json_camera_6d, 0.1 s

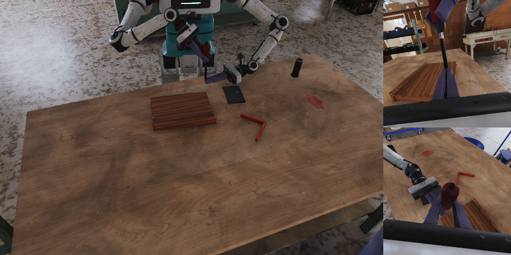R 75 -339 1326, 65 71 28, -42 64 -64, 29. L 82 -245 1426, -94 31 -16, -33 -66 67, 2. Base. Camera 1693, 0 -71 -70
{"right": {"position": [0.075, -0.339, 1.326], "rotation": [0.636, -0.295, -0.713, -0.423, 0.640, -0.641], "gripper": 0.029}, "left": {"position": [0.082, -0.245, 1.426], "rotation": [-0.099, -0.682, -0.725, -0.334, -0.663, 0.670], "gripper": 0.002}, "base": [0.000, 0.000, 0.000]}

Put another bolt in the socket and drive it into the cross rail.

{"right": {"position": [0.074, -0.335, 1.329], "rotation": [0.643, -0.290, -0.709, -0.424, 0.637, -0.644], "gripper": 0.001}, "left": {"position": [0.082, -0.248, 1.424], "rotation": [-0.090, -0.686, -0.722, -0.333, -0.663, 0.671], "gripper": 0.005}, "base": [0.000, 0.000, 0.000]}
